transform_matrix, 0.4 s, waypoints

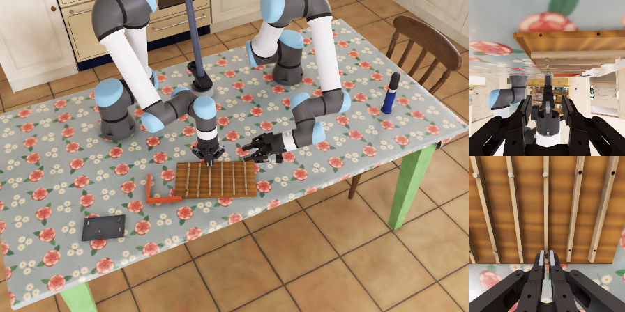R 452 -154 813, 1 0 -100, -40 -92 0, 6. L 512 -17 853, -39 -84 -37, 90 -43 1, 48. Camera 1603 -565 2151, -62 28 -73, 42 91 -1
right matrix: 0.916 -0.402 0.008 0.452 -0.402 -0.916 0.002 -0.154 0.007 -0.005 -1.000 0.813; gripper: 0.006
left matrix: 0.164 0.905 -0.393 0.512 0.337 -0.426 -0.840 -0.017 -0.927 0.006 -0.375 0.853; gripper: 0.048

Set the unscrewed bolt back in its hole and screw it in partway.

right matrix: 0.916 -0.402 0.008 0.452 -0.402 -0.916 0.002 -0.153 0.007 -0.005 -1.000 0.808; gripper: 0.000
left matrix: 0.164 0.904 -0.394 0.512 0.336 -0.426 -0.840 -0.017 -0.928 0.006 -0.374 0.853
